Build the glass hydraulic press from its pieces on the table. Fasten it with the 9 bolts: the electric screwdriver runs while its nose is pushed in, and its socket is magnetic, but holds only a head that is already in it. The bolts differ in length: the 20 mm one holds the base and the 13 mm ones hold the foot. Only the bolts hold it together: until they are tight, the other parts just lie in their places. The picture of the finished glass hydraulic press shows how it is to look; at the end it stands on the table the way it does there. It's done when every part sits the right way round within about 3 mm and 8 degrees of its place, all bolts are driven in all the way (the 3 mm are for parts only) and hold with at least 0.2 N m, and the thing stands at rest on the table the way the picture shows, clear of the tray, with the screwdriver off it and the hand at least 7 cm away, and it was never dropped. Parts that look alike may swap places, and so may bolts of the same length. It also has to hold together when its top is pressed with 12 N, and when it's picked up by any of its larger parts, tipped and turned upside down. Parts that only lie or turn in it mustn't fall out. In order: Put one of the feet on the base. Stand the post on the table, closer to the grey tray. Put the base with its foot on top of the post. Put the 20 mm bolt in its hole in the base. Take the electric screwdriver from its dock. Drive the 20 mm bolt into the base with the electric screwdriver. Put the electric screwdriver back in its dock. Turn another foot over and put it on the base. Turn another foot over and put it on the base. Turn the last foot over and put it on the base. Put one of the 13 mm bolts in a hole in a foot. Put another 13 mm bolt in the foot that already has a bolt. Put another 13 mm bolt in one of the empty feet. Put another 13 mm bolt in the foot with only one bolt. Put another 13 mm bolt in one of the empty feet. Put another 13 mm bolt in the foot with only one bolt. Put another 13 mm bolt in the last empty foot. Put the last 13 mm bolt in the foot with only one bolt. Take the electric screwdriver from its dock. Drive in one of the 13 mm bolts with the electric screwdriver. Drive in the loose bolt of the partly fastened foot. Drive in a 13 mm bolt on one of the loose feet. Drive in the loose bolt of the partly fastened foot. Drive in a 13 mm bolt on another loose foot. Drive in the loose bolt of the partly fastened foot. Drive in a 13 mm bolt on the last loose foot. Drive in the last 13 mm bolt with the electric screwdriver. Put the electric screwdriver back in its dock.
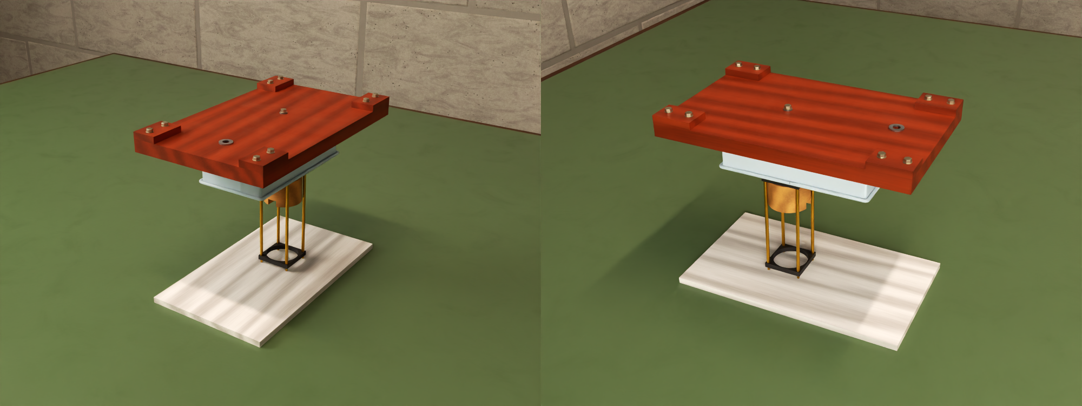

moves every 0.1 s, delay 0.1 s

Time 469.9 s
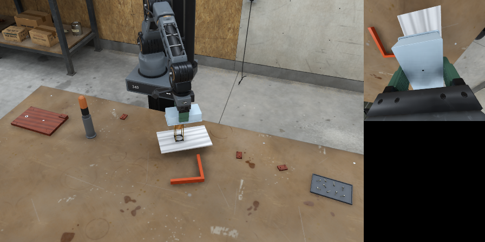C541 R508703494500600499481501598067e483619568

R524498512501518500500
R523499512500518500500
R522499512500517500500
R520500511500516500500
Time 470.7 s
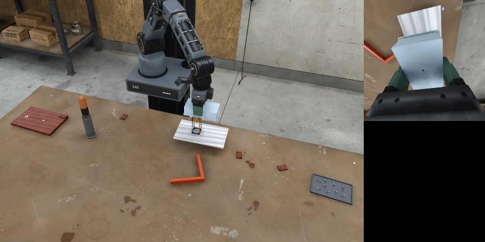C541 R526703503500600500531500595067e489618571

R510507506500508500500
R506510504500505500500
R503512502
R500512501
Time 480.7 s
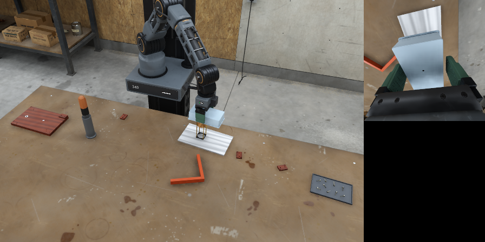C541 R531714506500600500543500590086e493621569

R500471499
R496466497500501500500
R489471494501502500508
R482480491501504500500
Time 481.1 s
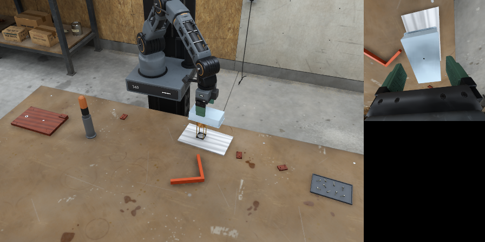C541 R530703506500600500544500590086e491618572

R476487488501506500500
R470491485500507500500
R466496484500507500500
R463500484501508500500
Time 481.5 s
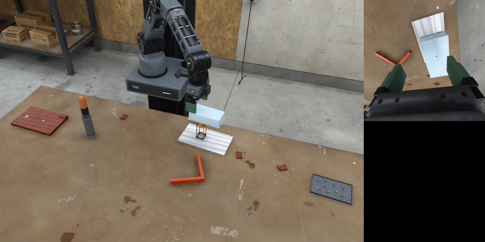C541 R520696501500600501551499586094e486617572

R460503483501509500500
R457505482500509500500
R455506481500510499500
R453507482500510499500
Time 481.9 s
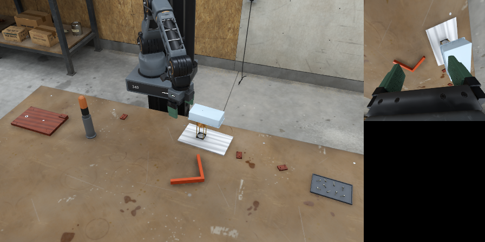C541 R503697493501600502561498579094e480618569

R452508483500510500500
R451510484500511500500
R450511485500511500500
R448512486500511500500
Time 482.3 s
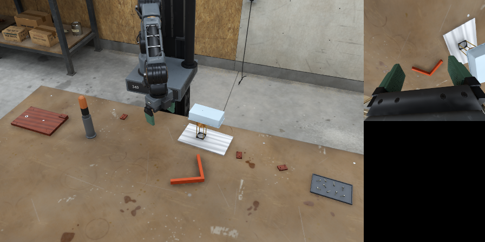C541 R483701486502600502572497569094e473620564

R448512488499511499500
R448512490499511499500
R448511493499511500500
R448510494499511500500
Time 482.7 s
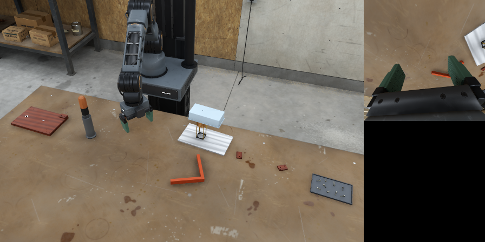C541 R461706481504600501583496556094e464624559

R447511496498511500500
R447511496498511500500
R447511498498511500500
R447510500498511500500
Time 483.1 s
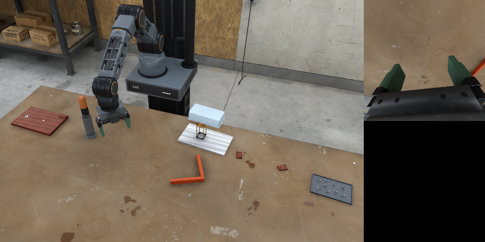C541 R438711479505600498591497542094e454628556

R446510503498511500500
R447511505497511500500
R448511506497511500500
R448509507497511500500
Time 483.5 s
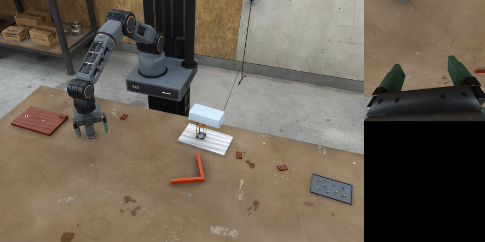C541 R415715480505600494596497526094e443633555

R448510510497510501500
R448510512497510501500
R449509513497511501500
R450509514496511501500
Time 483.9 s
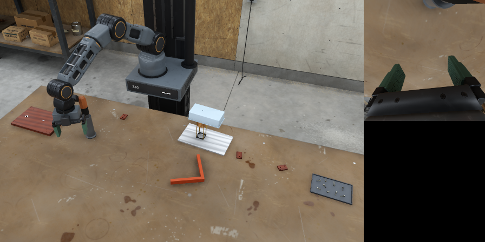C541 R393719484503599489599498511094e433639556

R450508515496510501500
R452508517496510501500
R454509518496510501500
R456509519496509501500
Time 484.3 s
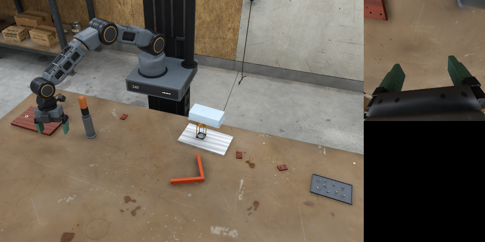C541 R372723491500599483600499496094e423644559

R457508519496509501500
R459508519496509501500
R462508519496509502500
R464509519496508502500
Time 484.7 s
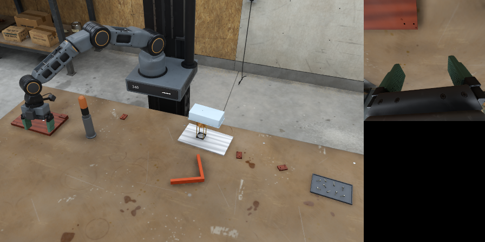C541 R355726498497598479599499484094e414650564

R466509518497508501500
R469510517497507501500
R474511515497506501500
R479512513497505502500
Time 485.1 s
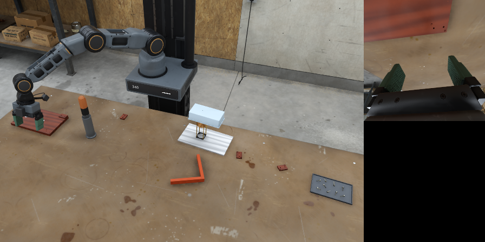C541 R339731507492596474596500471094e408657568

R483514511498504501500
R489516507499503501500
R495518503
R500516500
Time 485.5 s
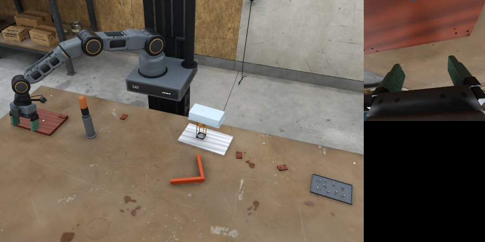C541 R331737511489595471594500465094e404663570

R500512499
R500508500
hold
hold
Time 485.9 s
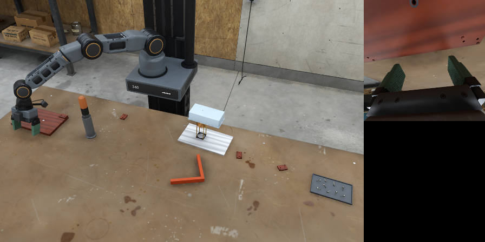C541 R331742511489595471594500465094e403666570

hold
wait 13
R500501500
R500504500
R500508500
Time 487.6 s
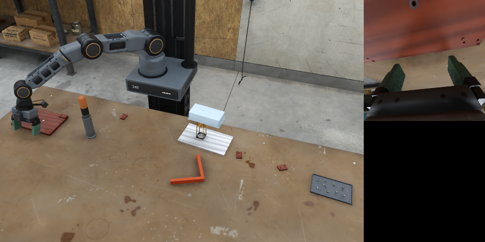C541 R331742511489595471594500465094e403666570

R500509500
R501507501
R502504505
R504501510
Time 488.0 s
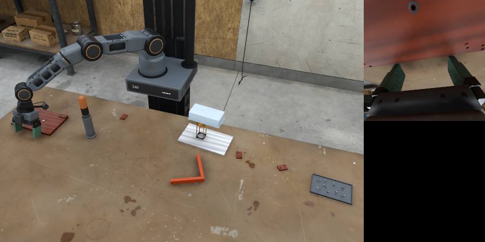C541 R331746512489595471594500465094e403668569

R505499513
R506499513500499500500
R506501516
R506501518
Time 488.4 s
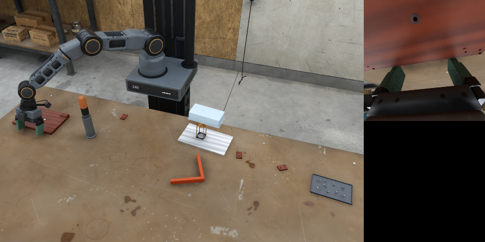C541 R333745515489595471594501465094e403662571

R507502519
R507502519501499499500
R507502519
R507501519
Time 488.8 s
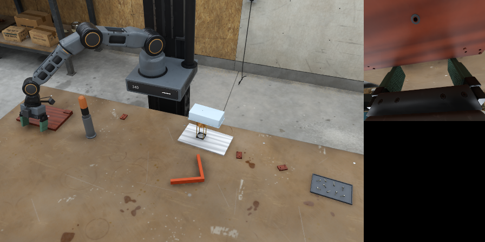C541 R336745522489595471594501466094e404655574

R508501519500499499500
R509501518500497499500
R510501518501495500500
R510501518501494500500
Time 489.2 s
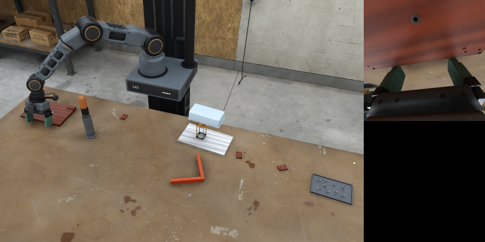C541 R339745529490595470595500469094e405649578

R510502518501493499500
R510501518500493499500
R511501519500492500500
R510500519500492500500
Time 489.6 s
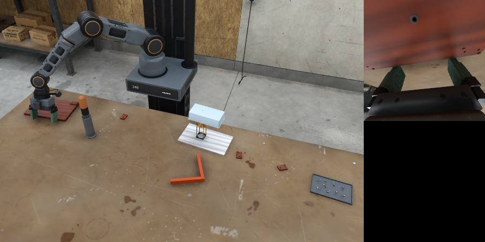C541 R343745536493595470597500478094e405645581

R510501519501493499500
R509501520501493500500
R508501520500492500500
R507501520501492500500
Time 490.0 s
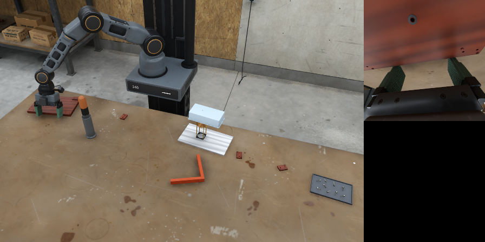C541 R347745544496595469599500488094e406641585

R507501520501492500500
R507501520501492499500
R506501521501492499500
R505501520501492500500
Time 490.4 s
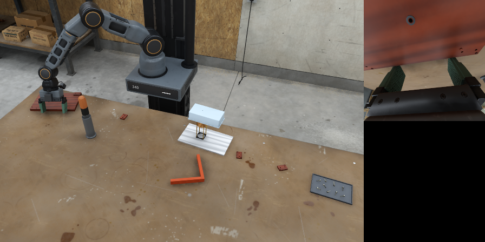C541 R350745551500595468600500500094e406638589

R505500520500492500500
R504500520500492500500
R503500520500492500500
R502501521501492500500
